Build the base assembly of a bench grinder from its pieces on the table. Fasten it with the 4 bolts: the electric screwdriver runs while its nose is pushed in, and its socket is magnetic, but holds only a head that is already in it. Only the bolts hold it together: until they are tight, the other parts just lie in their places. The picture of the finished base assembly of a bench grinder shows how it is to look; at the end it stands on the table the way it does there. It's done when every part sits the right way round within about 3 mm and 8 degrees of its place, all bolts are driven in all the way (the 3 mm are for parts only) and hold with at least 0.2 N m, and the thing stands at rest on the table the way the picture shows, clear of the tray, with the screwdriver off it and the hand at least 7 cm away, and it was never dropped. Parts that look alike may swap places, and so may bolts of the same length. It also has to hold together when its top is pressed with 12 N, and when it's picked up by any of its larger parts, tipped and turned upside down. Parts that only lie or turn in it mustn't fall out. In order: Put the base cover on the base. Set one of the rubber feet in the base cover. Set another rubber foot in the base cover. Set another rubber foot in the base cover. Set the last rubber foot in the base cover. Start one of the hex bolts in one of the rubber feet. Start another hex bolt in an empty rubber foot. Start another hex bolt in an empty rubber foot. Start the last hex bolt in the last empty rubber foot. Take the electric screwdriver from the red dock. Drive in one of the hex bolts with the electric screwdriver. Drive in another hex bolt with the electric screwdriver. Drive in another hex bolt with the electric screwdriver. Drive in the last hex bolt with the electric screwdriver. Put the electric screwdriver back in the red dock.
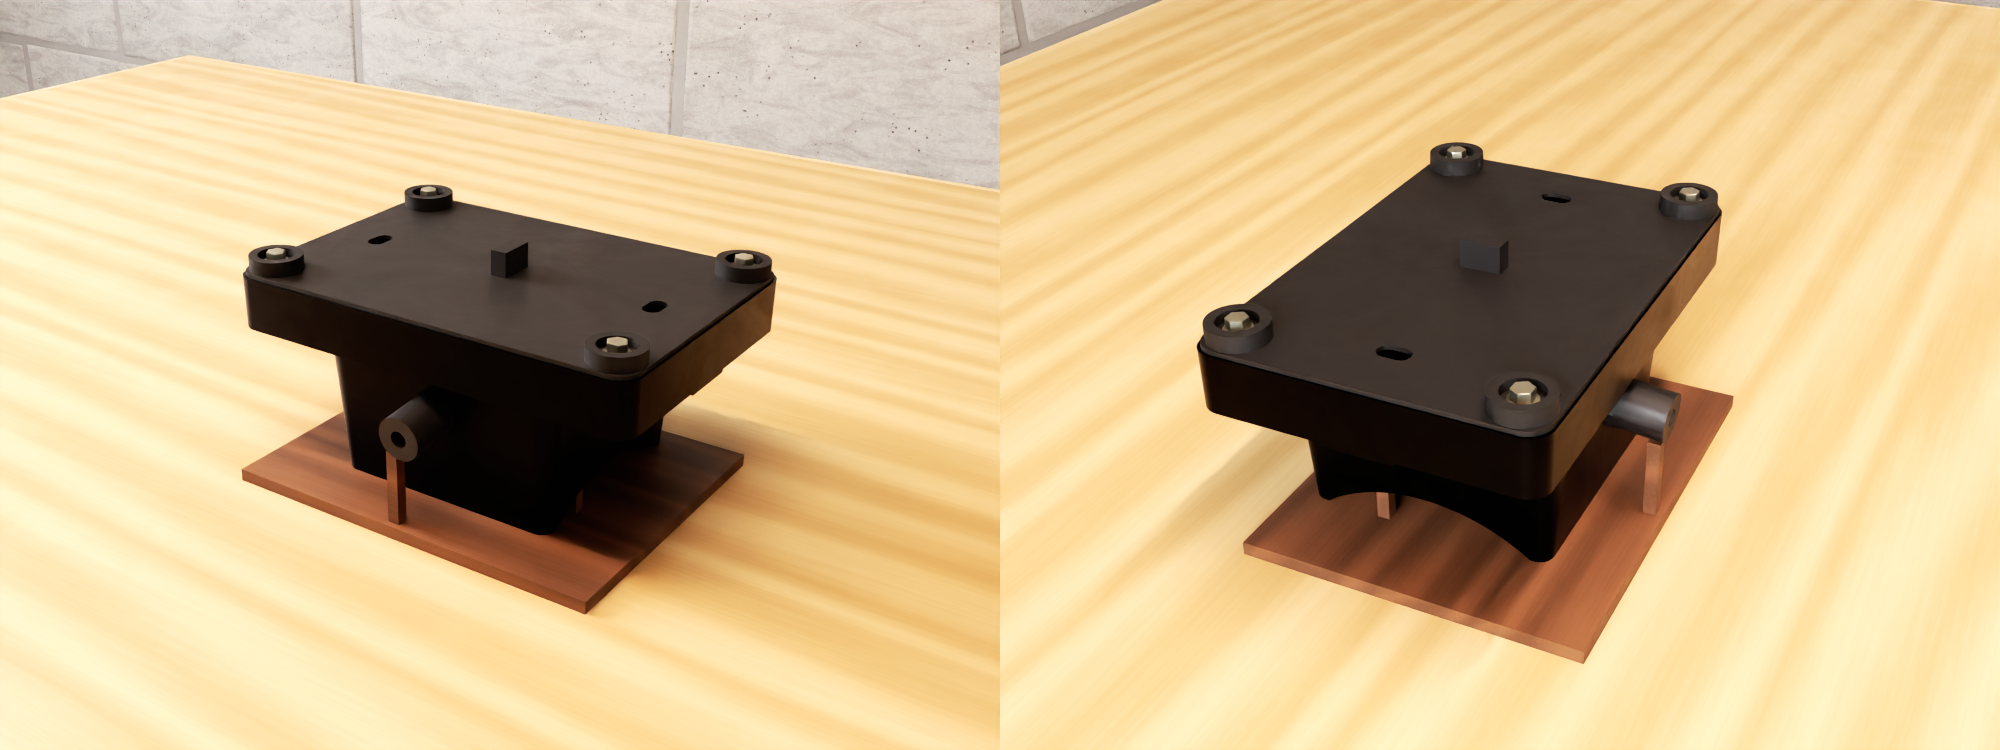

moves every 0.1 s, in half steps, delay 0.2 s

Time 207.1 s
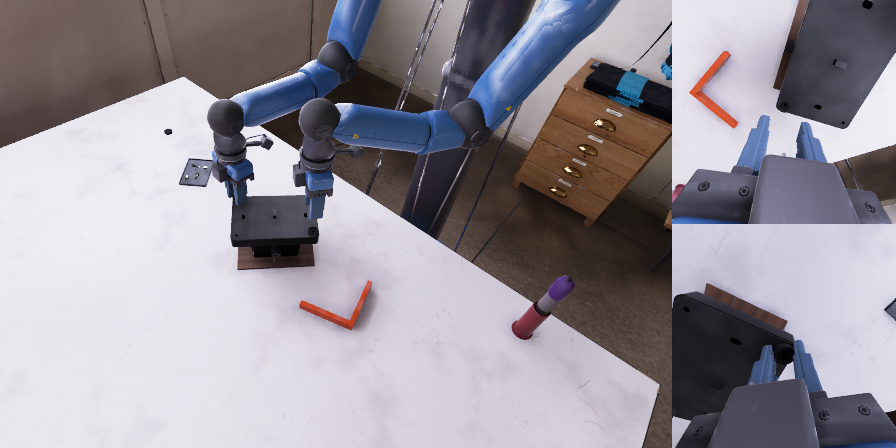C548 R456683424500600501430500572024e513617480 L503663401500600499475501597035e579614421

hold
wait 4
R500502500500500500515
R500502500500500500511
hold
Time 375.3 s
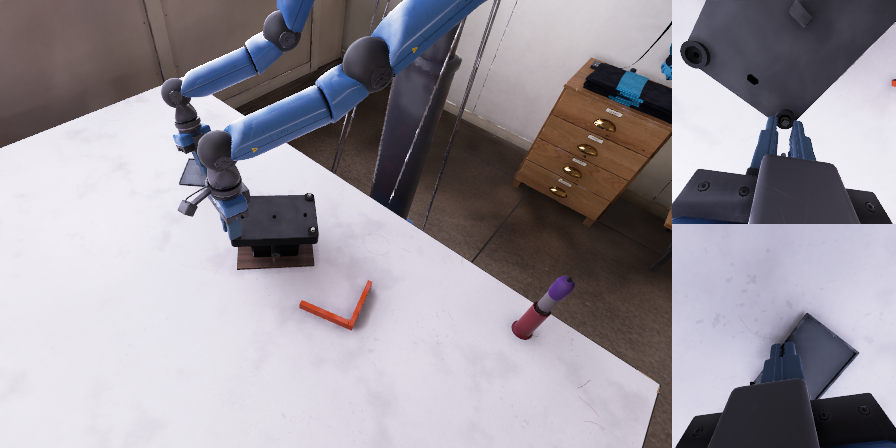C548 R424706473525594476431500428004e477616514 L457680395500600500559500419017e524590426

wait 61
R500494500 L500496500
R500484500 L500490500
R504472495502512495500 L495480506499488502500
R511464485509534484500 L487470520500468504500
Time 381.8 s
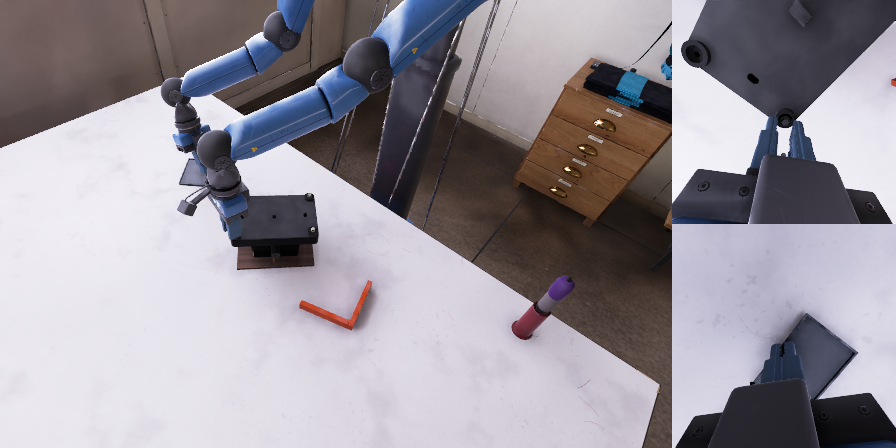C548 R424704473525594476431500428004e477617514 L457679395500600500559500419017e525591426

R515470476516554474500 L477476536500448504500
R519486471524566467500 L468496547501432507500
R523500469529572465500 L463510553504422511500
R523502469532576464500 L462512555507418510500
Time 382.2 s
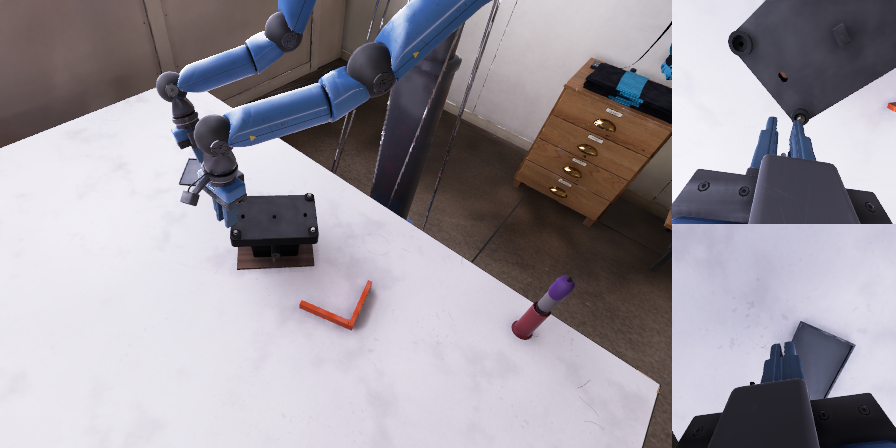C548 R427698468532592477411521460004e476616512 L452675402496600499584503446017e526594431

R525500469533576465500 L464510556507418508500
R527498468537574466500 L468508558509418509500
R529498469542572466500 L475512561511418509500
R530496472543572467500 L480512563513418510500
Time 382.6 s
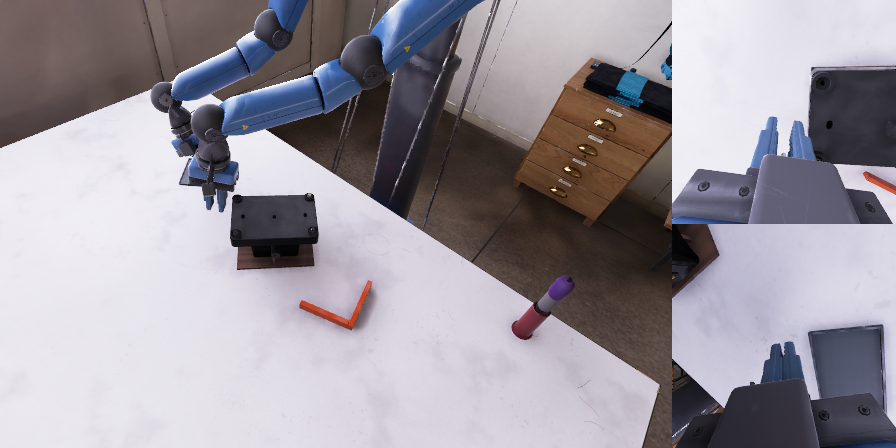C548 R433699461544587479415548521004e471613507 L444677415489599500599511506017e523593436

R530494472545570468500 L488512567514418508500
R529492474547570468500 L498512569516418507500
R529490476551568470500 L515512570518420508500
R533490475553566469500 L537508569521422507500
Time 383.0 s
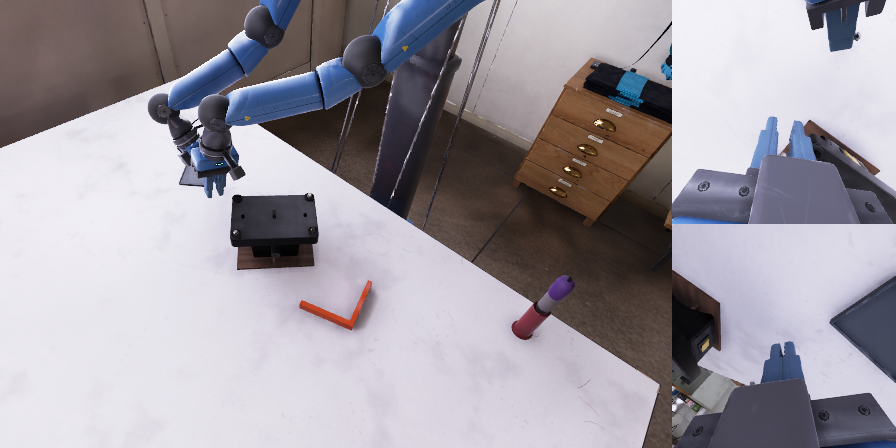C548 R439698455555582482454547576004e466609501 L441680430482598501575513564017e526598443

R530488478550560472500 L554504566520428505500
R527488484545548478500 L561504560520436505500
R523490488536538483500 L547510543515452505500
R518490488530532487500 L521520522508476501500
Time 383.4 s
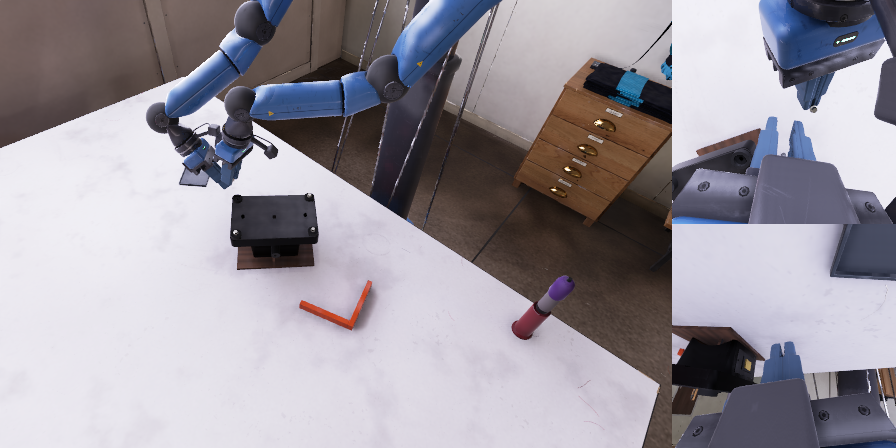C548 R445696450564576486501517599004e462605495 L451682444476597504530504595017e544611450

R512494492522524490500 L503520508
L497512501
R500500500503502499500 L498502499500500500500
hold
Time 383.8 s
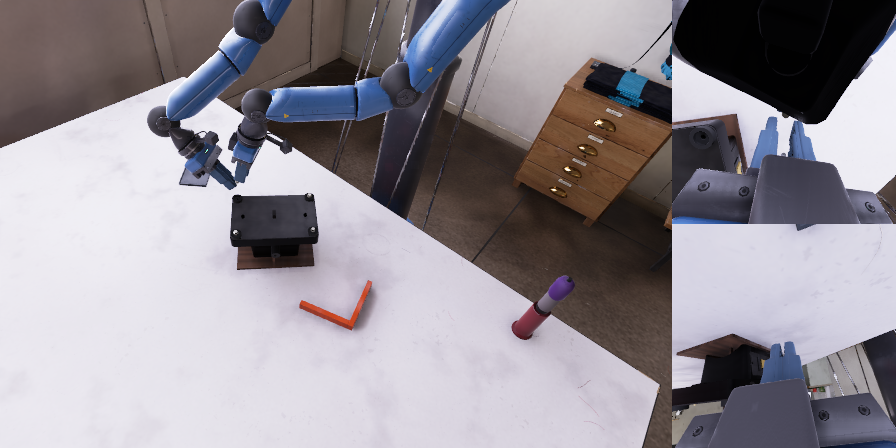C548 R448694448567573487519500598004e462604494 L454685447475597504519501598017e547613451

hold
hold
hold
hold
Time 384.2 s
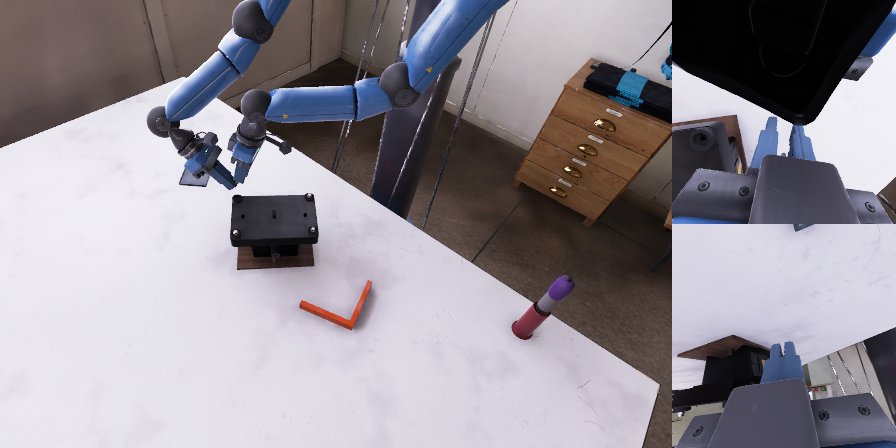C548 R448694448567573487519500598004e462604494 L454685447474597504519501598017e547613451

hold
hold
hold
hold
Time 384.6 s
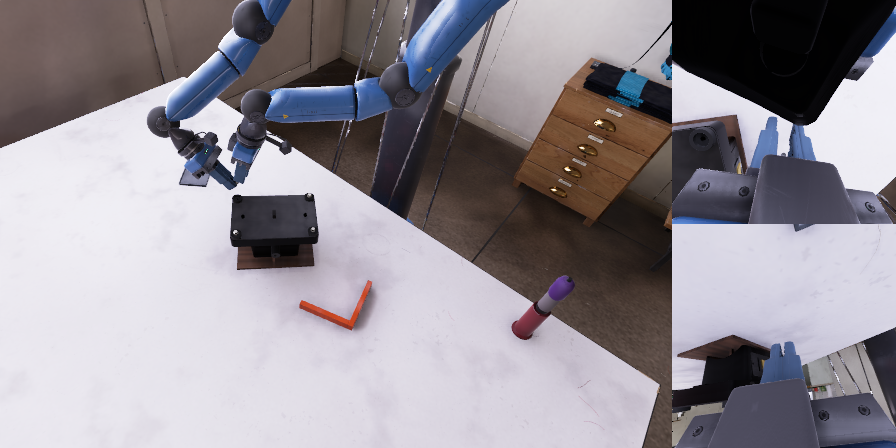C548 R448694448567573487519500598004e462604494 L454685447474597504519501598017e547613451

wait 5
L500502500
L499508502
L497512503
L494516504
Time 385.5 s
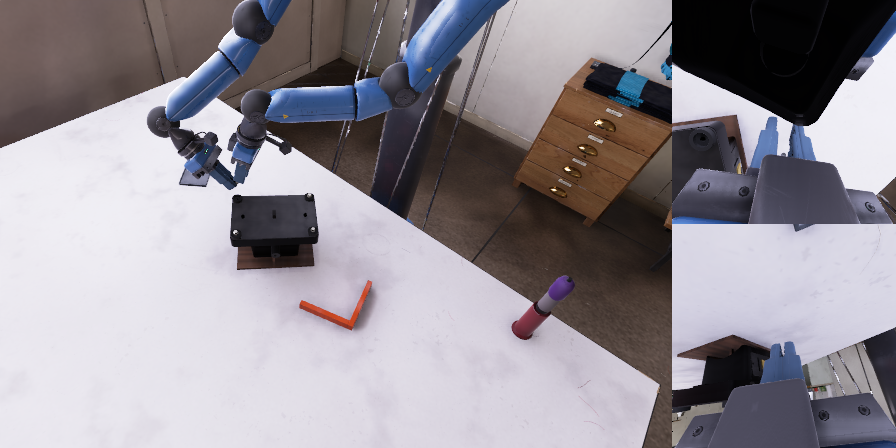C548 R448694448567573487519500598004e462604494 L454685447474597504519501598017e547613451

L496518505
L497514503
L497510501
hold
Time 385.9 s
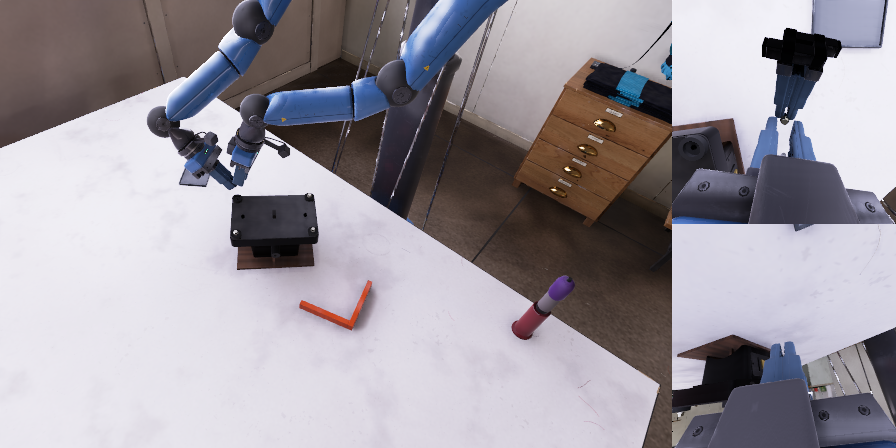C548 R448694448567573487519500598004e462604494 L453689448475597504519501598017e544611451

hold
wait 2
L500500500500500500482
hold
hold
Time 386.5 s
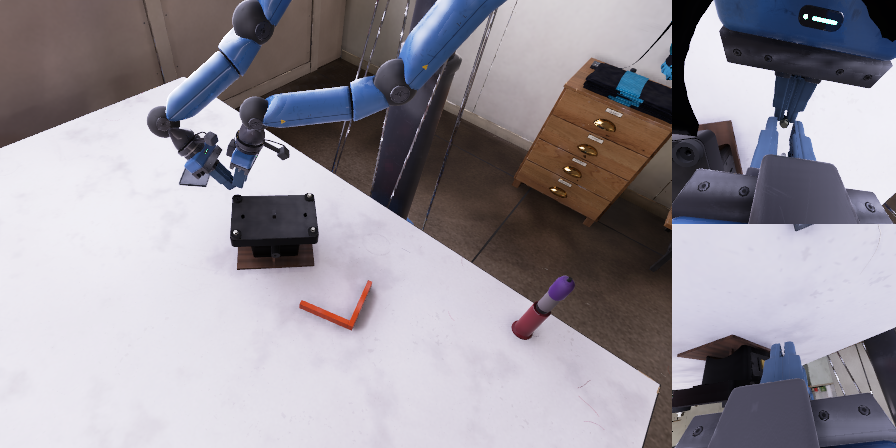C548 R448694448567573487519500598004e462604494 L453690448474597504519501598017e544611451

hold
hold
hold
hold
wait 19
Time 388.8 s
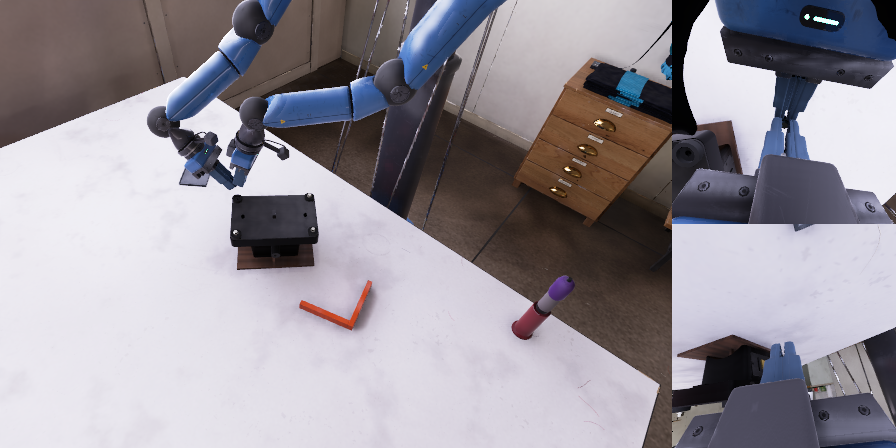C548 R448694448567573487519500598004e462604494 L452690448474597504519501598007e544611451

hold
hold
hold
hold
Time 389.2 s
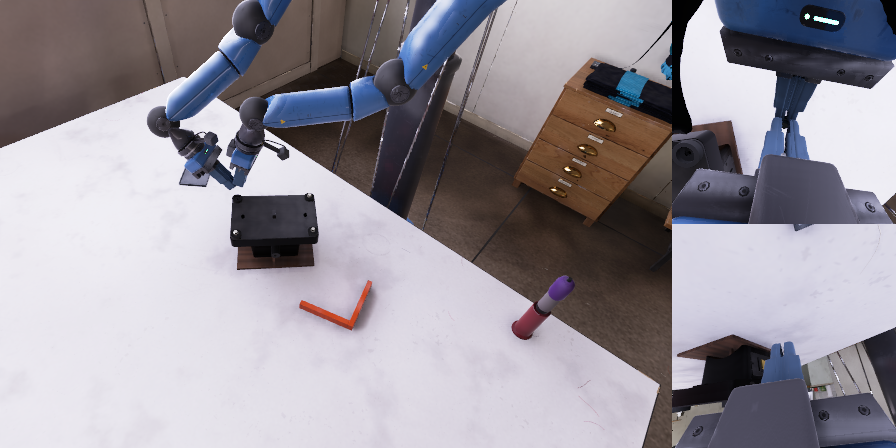C548 R448694448567573487519500598002e462604494 L452690448474597504519501598007e544611451

hold
hold
hold
hold
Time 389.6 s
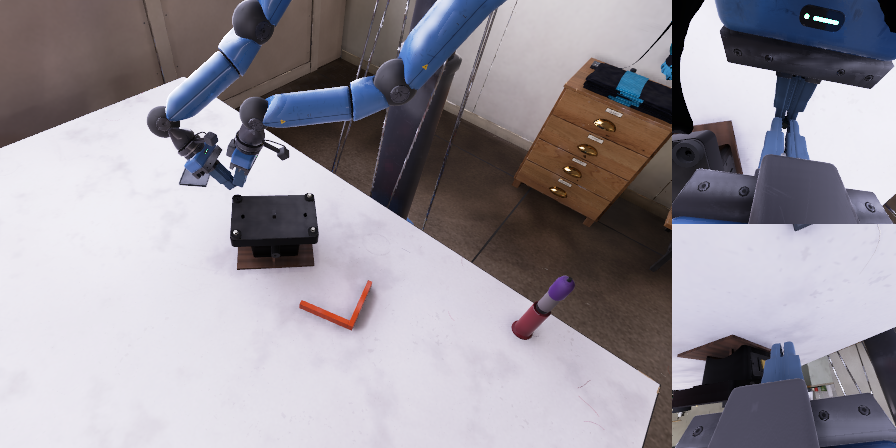C548 R448694448567573487519500598002e462604494 L452690448474597504519501598007e544611451

hold
hold
hold
hold
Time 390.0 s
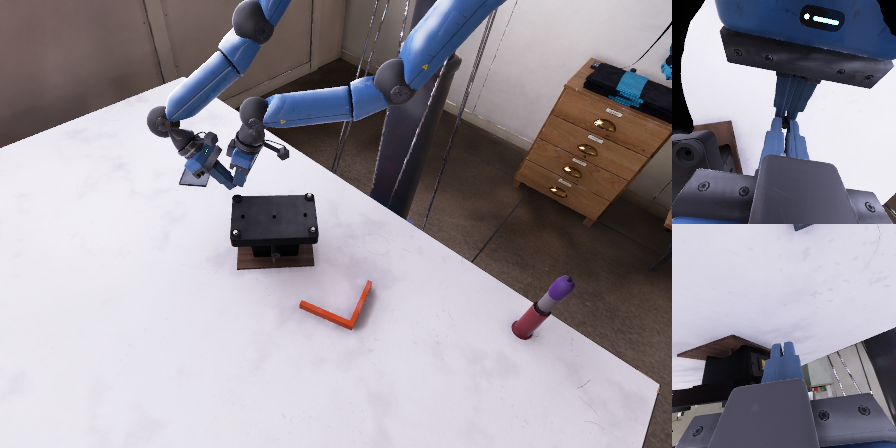C548 R448694448567573487519500598002e462604494 L452690448474597504519501598007e544611451

hold
hold
hold
hold
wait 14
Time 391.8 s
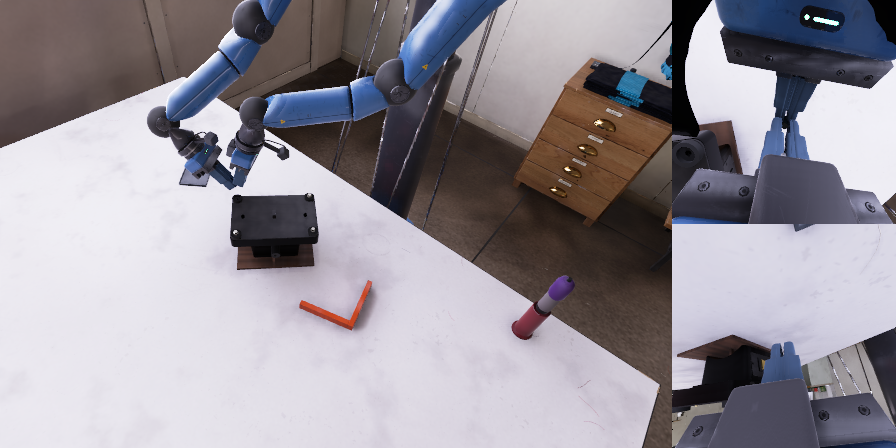C548 R448694448567574487519500598002e462604494 L452690448474597504519501598007e544611451

hold
hold
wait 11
R500500500500500500515
R500500500500500500513
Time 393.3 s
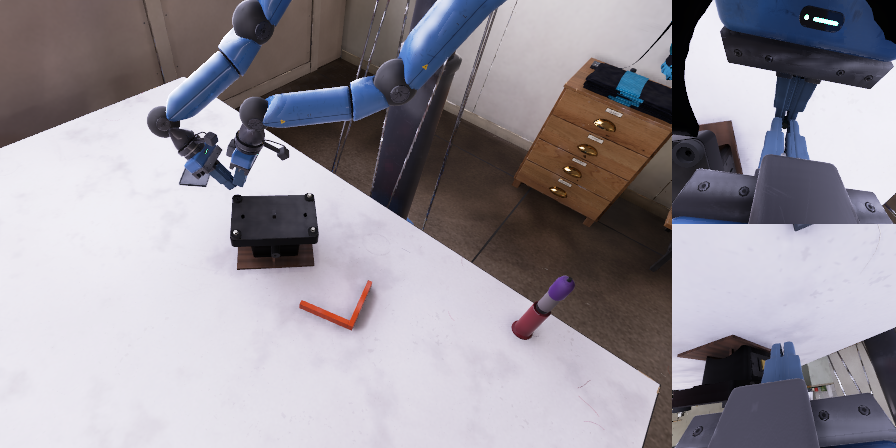C548 R448694448567573487519500598002e462604494 L452690448474597504519501598007e544611451

hold
hold
hold
hold
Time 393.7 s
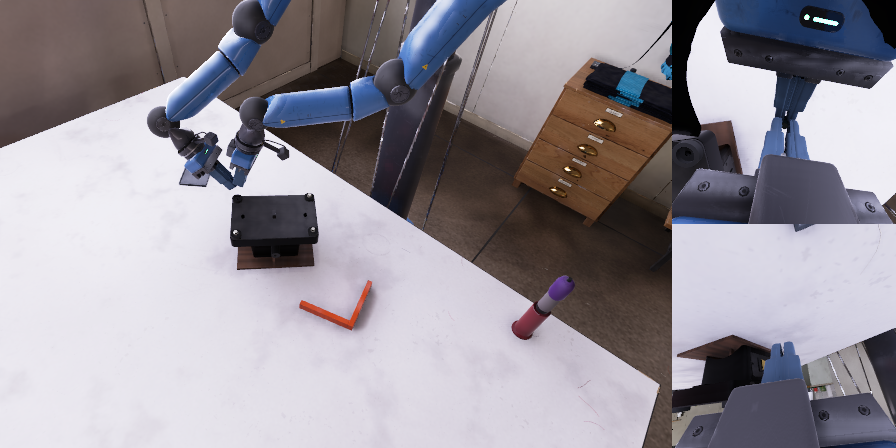C548 R448694448567573487519500598005e462604494 L452690448474597504519501598007e544611451

R500498500
R495492502 L503492499
R487484505 L503480497500498500500
R471478516500500504500 L504466482501490494500
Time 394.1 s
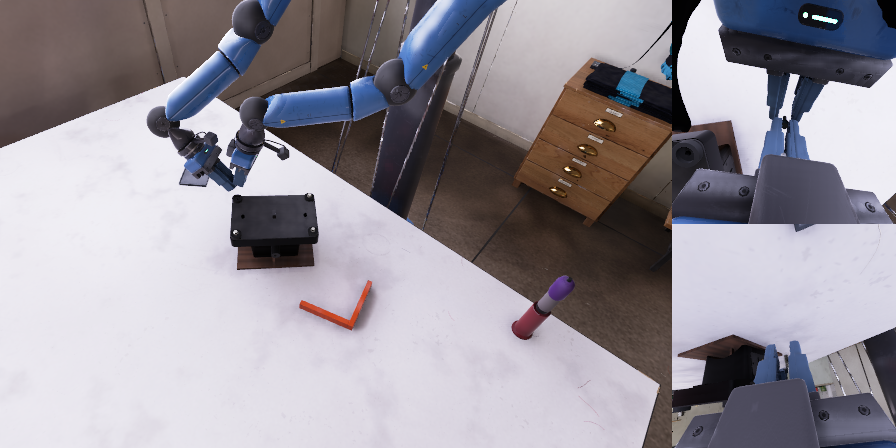C548 R448694448567573487519500598015e462604494 L453690448475597504519501598007e544611451

R454474530501500513500 L503454460502480486500
R447486551503502523500 L500450441502472481500
R449502569506504531500 L500450428500464476500
R456504579506504536500 L502454426499462473500
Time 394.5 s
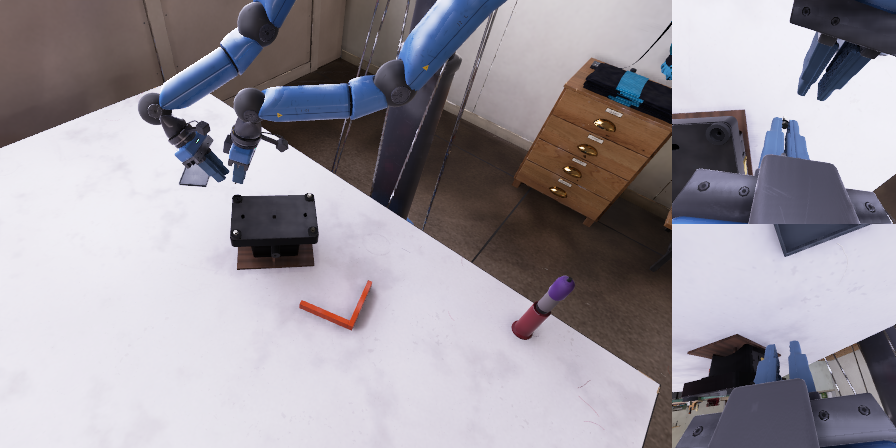C548 R440689453561578487519501598015e464607498 L453682442480598503509499600007e544611450

R463496582508504536500 L503456434499466478500
R471484584510506537500 L503474453498474484500
R476474583510508535500 L504498476500486491500
R483466582511508534500 L504508491
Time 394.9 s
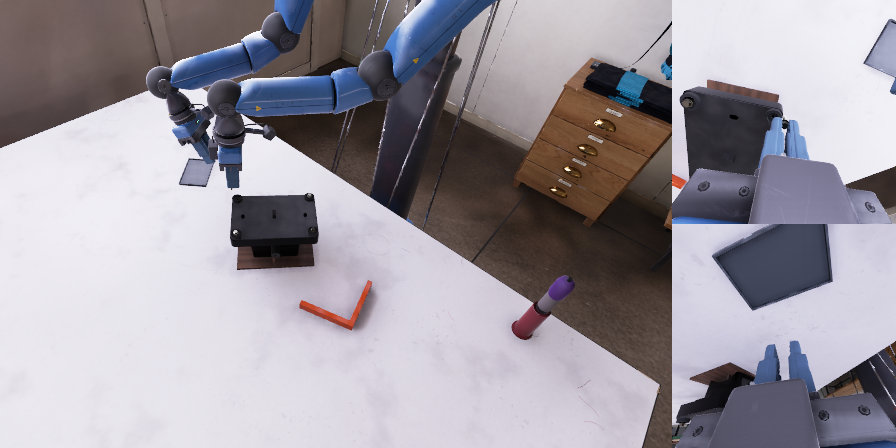C548 R430688473534593490523502597015e480618513 L454672426499600500480500598007e532602443

R491462579512510532500 L502504496498498499500
R497462571510510526500
R502464558508508521500
R506470546508506517500
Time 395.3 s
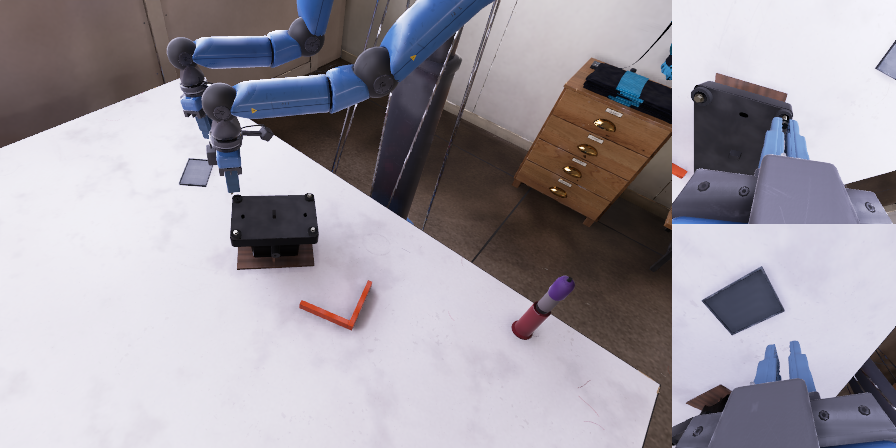C548 R427680490511599496530501595015e495621521 L454673425500600499477501597007e531601442

R505474537507506514500
R505482524505504509500
hold
R501500503
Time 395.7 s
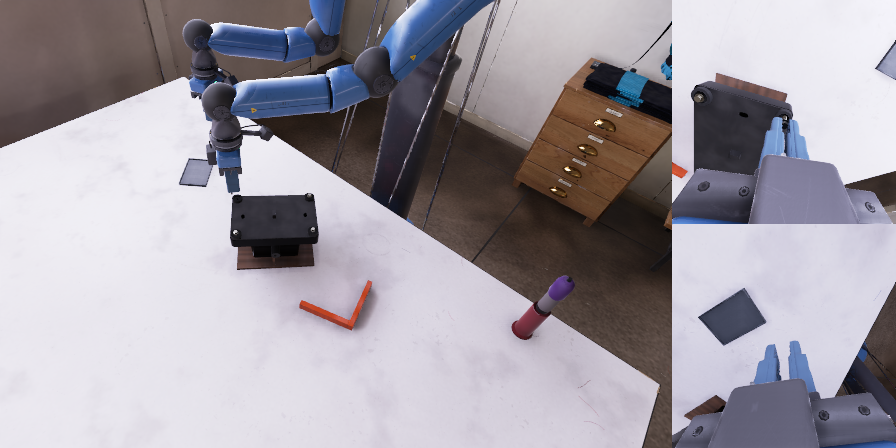C548 R428674498500600500534500594015e503622525 L454673425500600499477501597007e531601442

hold
hold
hold
hold
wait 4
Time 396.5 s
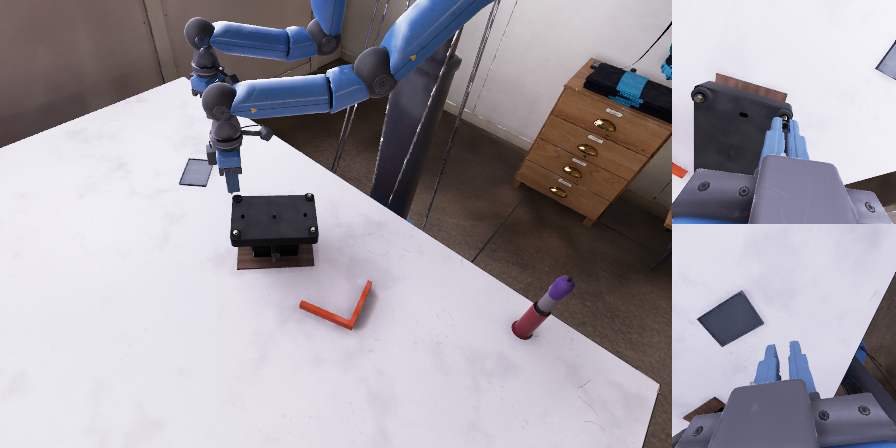C548 R428674498500600500534500594015e504622525 L454673425500600499477501597007e531601442

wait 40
L502502501
L507506503
L512510503
L514512502
L513514501
L504512500
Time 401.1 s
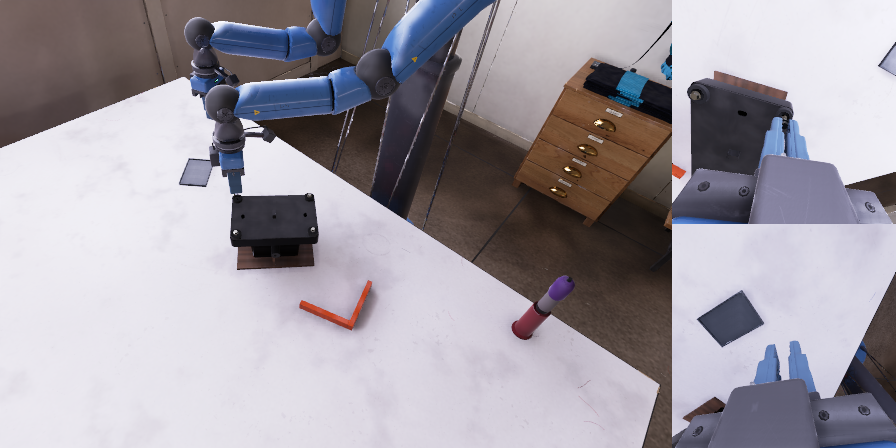C548 R428674498500600500534500594015e504622525 L456675425500600499477501597007e533603443

L499508502500490500500
L498504504500474500500
L498504504500458500500
L498502504500450500500
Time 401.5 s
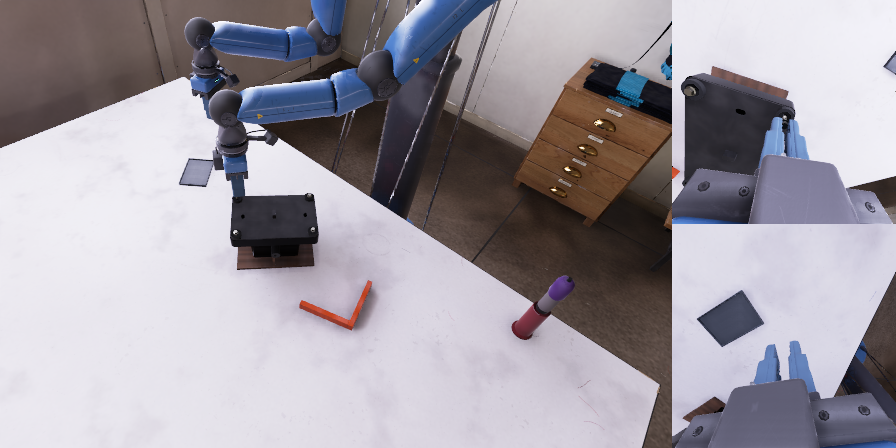C548 R428674498500600500534500594015e504622525 L457678426501600499469501595007e533603443

L498502504502446501500
L499502502502446501500
L499502502500446500500
L499502502500446500500
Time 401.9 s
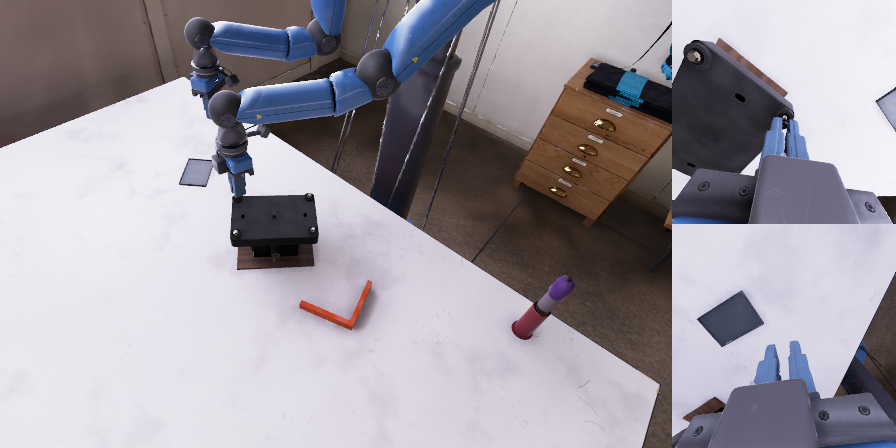C548 R428674498500600500534500594015e504622525 L456678426500600500438500578007e533603443

L499504502500448500500
L497504501500452500500
L498504499500468500500
L499502502500486500500
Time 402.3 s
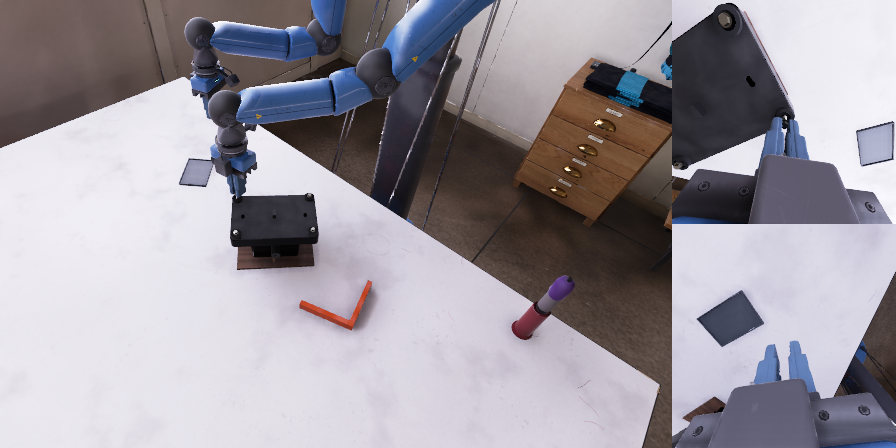C548 R428674498500600500534500594015e504622525 L456678427501600500410501543007e532602443

L500500500
R500498500
hold
hold
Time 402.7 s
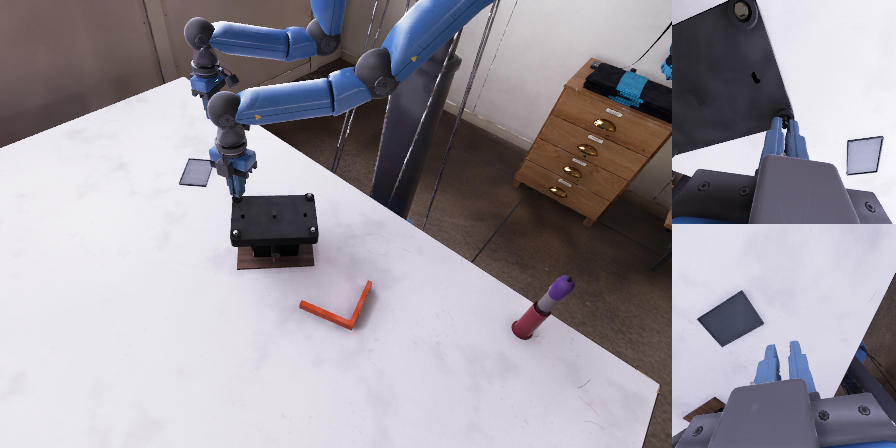C548 R428674498500600500534500594015e503622525 L455679427501600500407501537007e532602443

L502498501
hold
L500500500500482500500
L497502501500462500500
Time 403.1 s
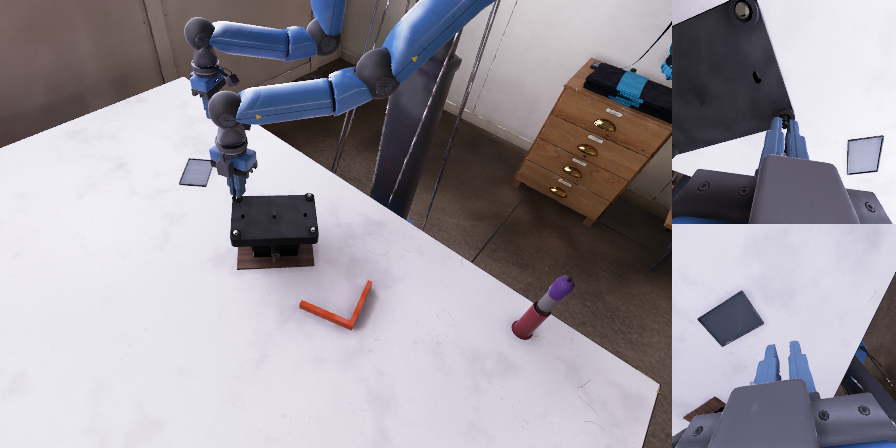C548 R428674498500600500534500594015e503622525 L456679427501600500407501537007e532602443

L497502501500452500500
L497500501500450500500
L496500500500448500500
L496502500500448500500
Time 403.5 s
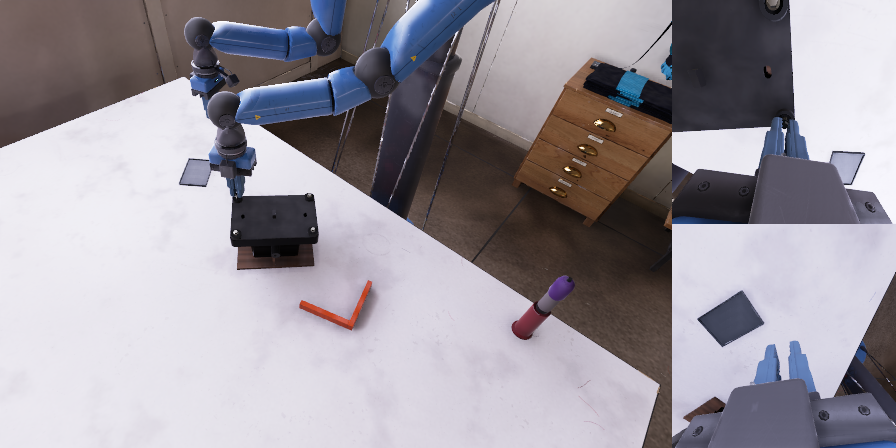C548 R428674498500600500534500594015e503622525 L455679427501600500400501505007e531602443

L496502498500450500500
L496502498499450502500
L496504498499450502500
L496504498500450500500
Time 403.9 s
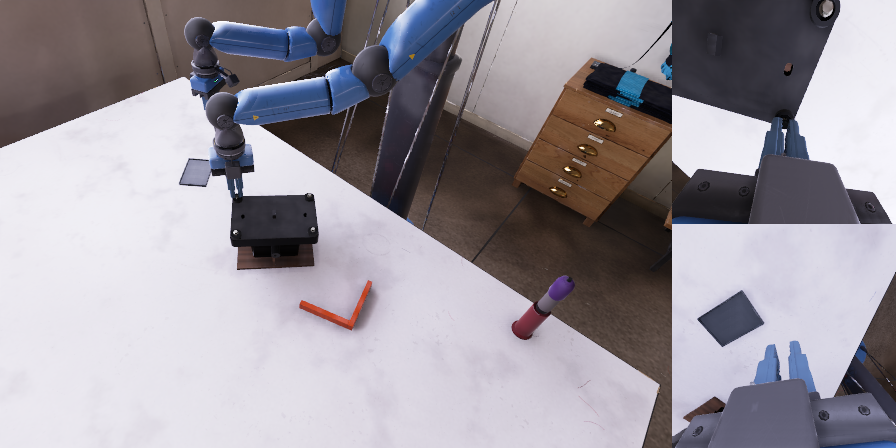C548 R428674498500600500534500594015e503622525 L454680427501600500406501466007e530601442

L496504498500448500500
L496504498499448502500
L498502499499450502500
L498502499500450500500
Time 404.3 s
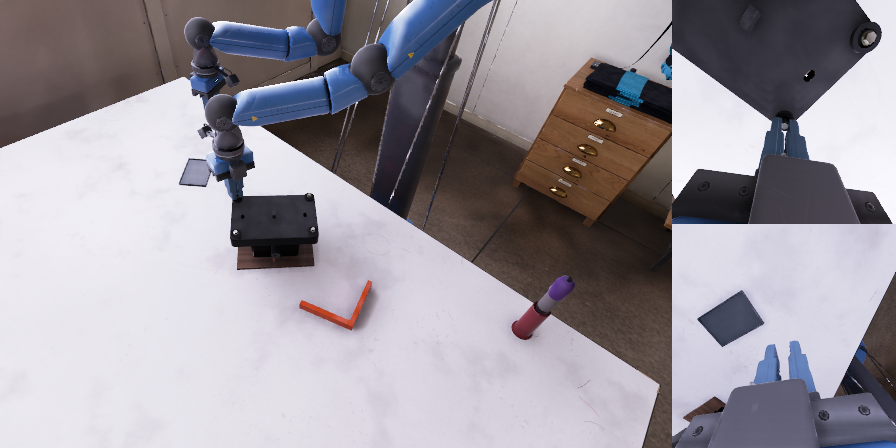C548 R428674498500600500534500594015e503622525 L454680426501600500424500436007e529600442

L499502497500450500500
L497504497500450500500
L500504496500450500500
L500504496500448500500
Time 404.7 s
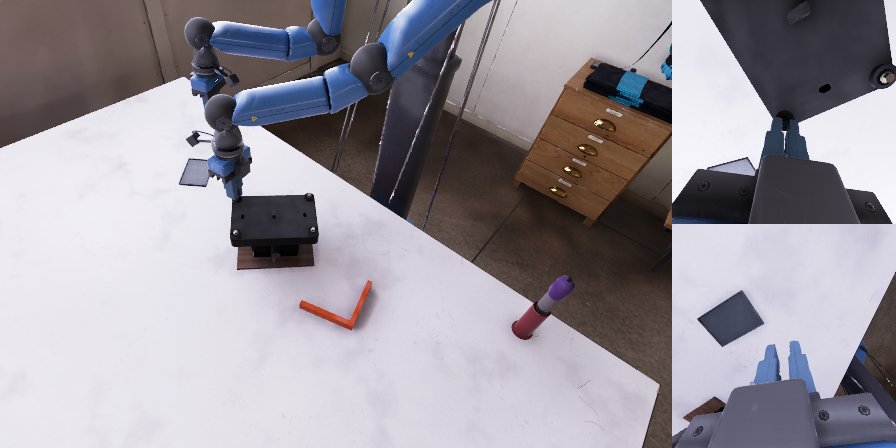C548 R428674498500600500534500594015e503622525 L453680426500600500458500409007e528599442

L502504496500448500500
L501504498500450500500
L501504498500468500500
L501504498500488500500
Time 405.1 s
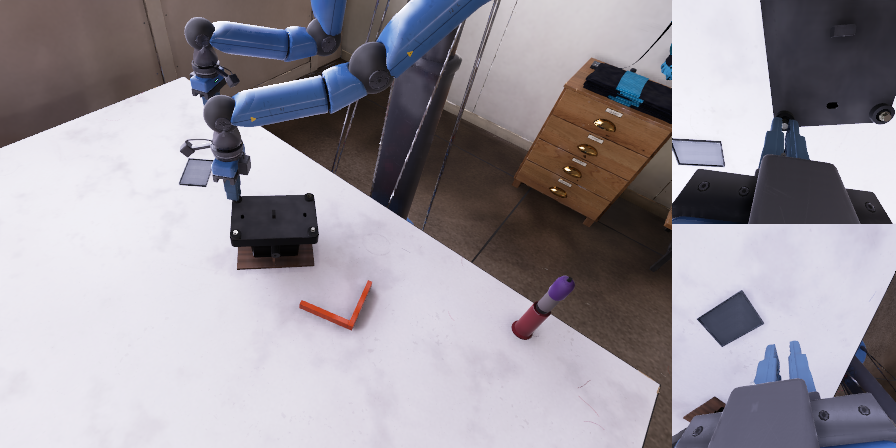C548 R428674498500600500534500594015e503622525 L453680425500600500496500400007e528599442

hold
hold
hold
L502504501500518500500
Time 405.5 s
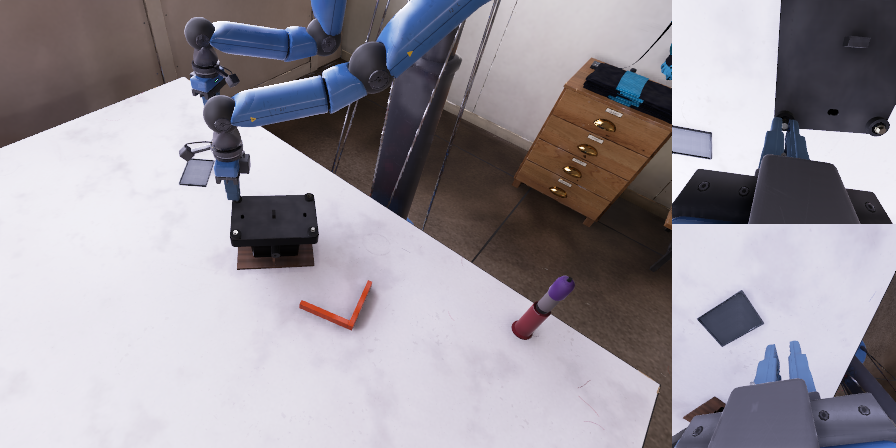C548 R428674498500600500534500594015e503622525 L453680425500600500502500400007e528599441

L501504503500558500500
L502504505500590500500
L504506506500602500500
L504506506500604500500
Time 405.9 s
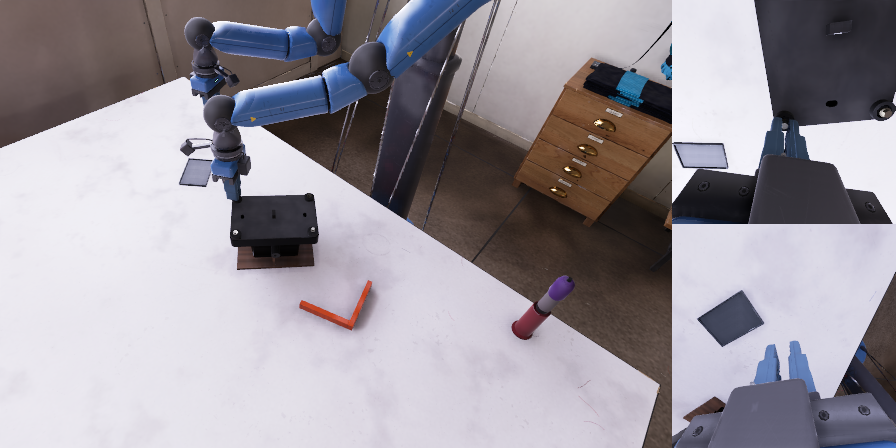C548 R428674498500600500534500594015e503622525 L453680425500600500465500406007e528599442

L506506505500604500500
L506506505500606500500
L507506503501606498500
L508506501501604498500
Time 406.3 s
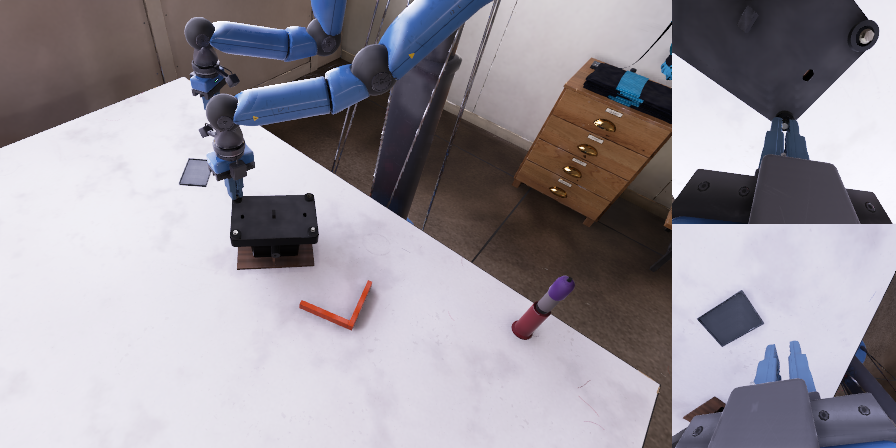C548 R428674498500600500534500594015e503622525 L454680426500600499414499449007e530600442

L509504500501604498500
L509504500501604498500
L508504497501606498500
L508504497500606500500
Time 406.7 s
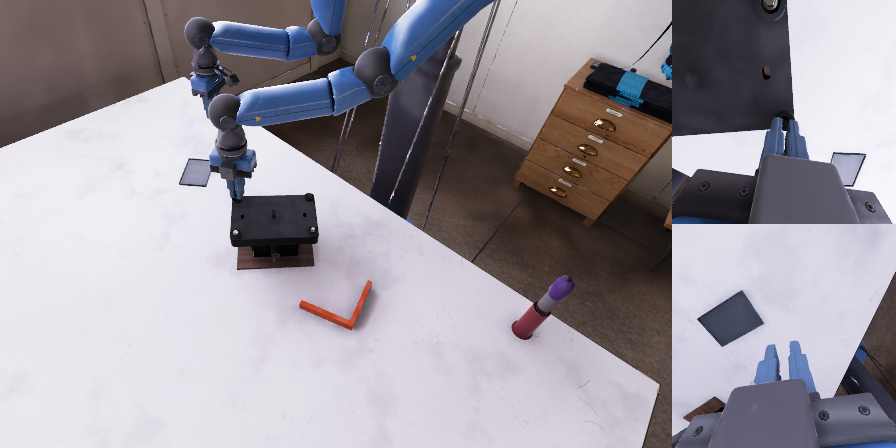C548 R428674498500600500534500594015e503622525 L455680427500600499403500525007e531602443

L506504496500604500500
L507504494501604498500
L505504494499604497500
L502504495498604499500
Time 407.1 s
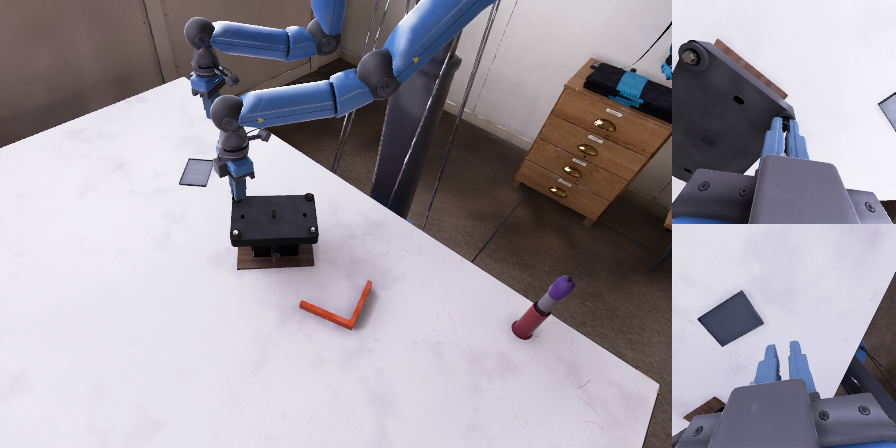C548 R428674498500600500534500594015e503622525 L456680426499600499449500586007e533603443

L502504495500604500500
L501504494500604500500
L500504496500604500500
L500504496498604499500
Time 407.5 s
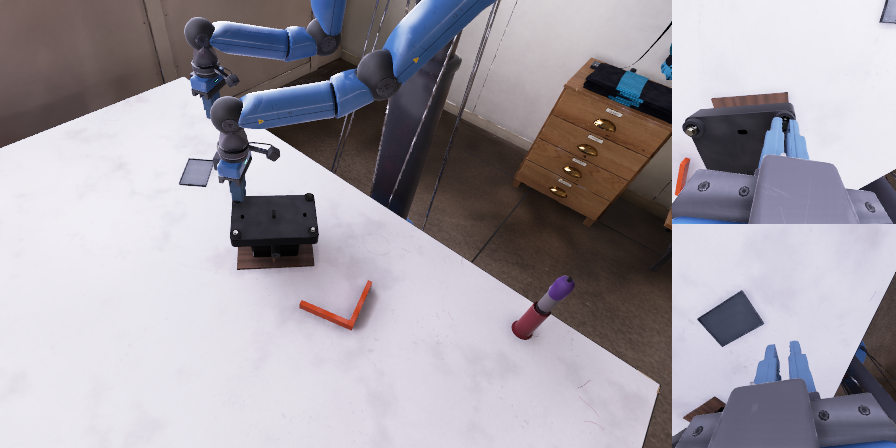C548 R428674498500600500534500594015e503622525 L457680424499600499534501594007e533603442

L499504497498604499500
L497504497498604499500
L496504498501604498500
L496504498501604498500
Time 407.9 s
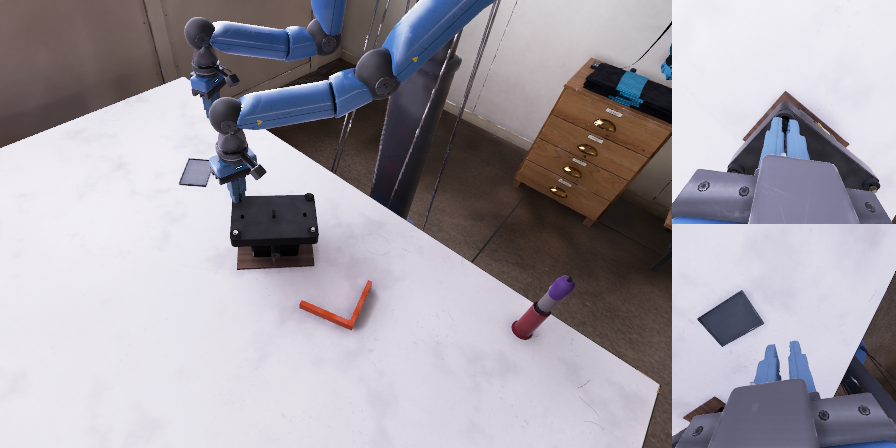C548 R428674498500600500534500594015e503622525 L456680423499600499590501543007e531602441

L496504500500604500500
L496504500499604502500
L495504502500604500500
L496504505500604500500
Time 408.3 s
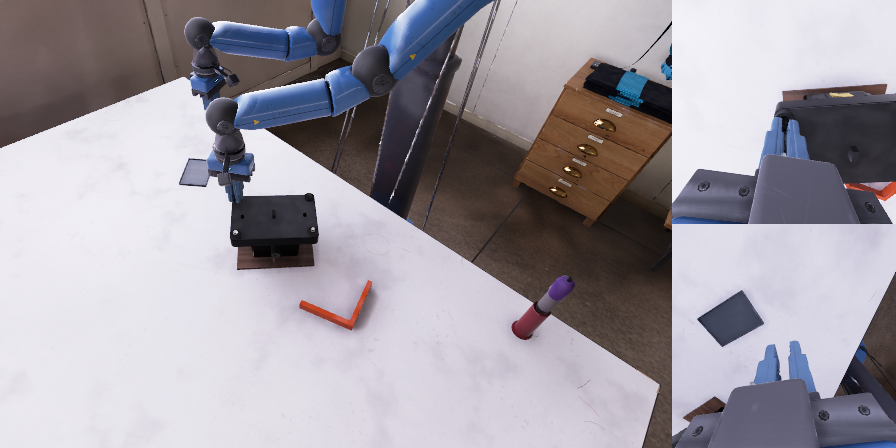C548 R428674498500600500534500594015e503622525 L455680423499600500594501467007e530600441

L496504505500606500500
L498504504500588500500
L498502504500548500500
L499502502500514500514
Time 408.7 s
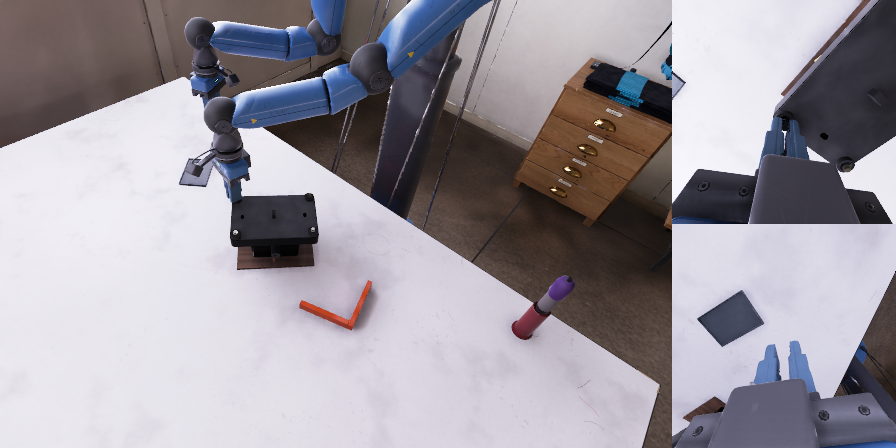C548 R428674498500600500534500594015e503622525 L454680424500600500553500415007e528599441

L500500500500502500509
hold
hold
hold
